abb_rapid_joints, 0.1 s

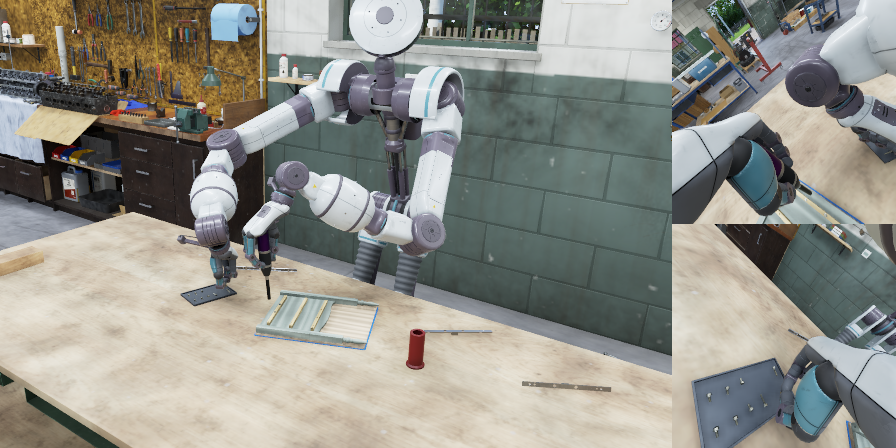R joints 82 27 -89 68 87 -103 -159, 680 -191 787, 4 5 -100, -93 -35 -6, 0, tips 24 49 133, 28 65 135, 8 54 83. L joints 54 14 -37 101 20 -94 28, 722 8 947, -11 4 -99, -97 21 11, 23, tips 20 -30 152, 33 -73 154, 8 -74 154. Torso joints 526. Base. Camera 1916 1054 1608, -78 -53 -33, -56 82 3
T_ROB_R: MoveAbsJ [81.8,27.5,-88.8,67.8,87.1,-103.5,-159.2], vmax, fine, tool0;
T_ROB_R: g_MoveTo 0.0;
T_ROB_R: Set_thumb [24.1,48.7,132.7];
T_ROB_R: Set_index [28.0,64.9,134.7];
T_ROB_R: Set_middle [8.5,54.3,83.3];
T_ROB_L: MoveAbsJ [53.5,14.3,-36.7,100.7,20.3,-94.3,27.9], vmax, fine, tool0;
T_ROB_L: g_MoveTo 23.2;
T_ROB_L: Set_thumb [20.2,-29.7,152.3];
T_ROB_L: Set_index [33.0,-72.7,153.9];
T_ROB_L: Set_middle [7.8,-74.0,154.3];
Set_torso [525.7];
Set_base [0.0,0.0,0.0];

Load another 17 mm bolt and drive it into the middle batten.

T_ROB_R: MoveAbsJ [79.7,31.0,-84.0,71.3,90.5,-97.6,-151.4], vmax, fine, tool0;
T_ROB_R: Set_thumb [24.9,50.4,132.1];
T_ROB_R: Set_index [28.6,63.2,134.2];
T_ROB_R: Set_middle [8.4,54.3,83.1];
T_ROB_L: MoveAbsJ [61.4,11.0,-41.8,91.8,26.9,-98.9,31.5], vmax, fine, tool0;
T_ROB_L: g_MoveTo 8.4;
T_ROB_L: Set_thumb [23.0,-67.1,139.3];
T_ROB_L: Set_index [30.0,-57.3,147.9];
T_ROB_L: Set_middle [7.3,-55.2,144.7];
Set_base [0.1,0.0,0.0];
